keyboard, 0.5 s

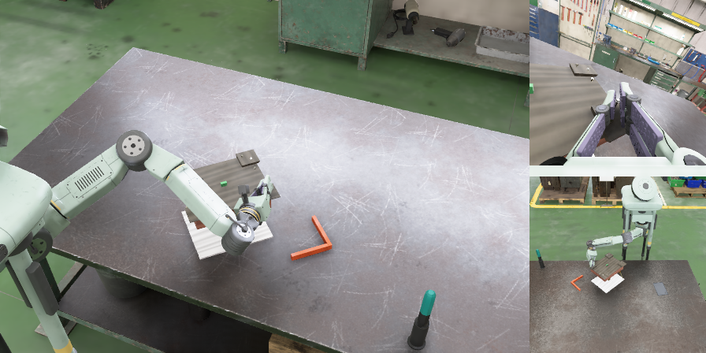R -14 1229 1260, 29 14 95, 91 -34 -23, 6. Base. Camera 1448, -1 69 73, 100 1 0

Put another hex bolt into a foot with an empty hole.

> f1 x6
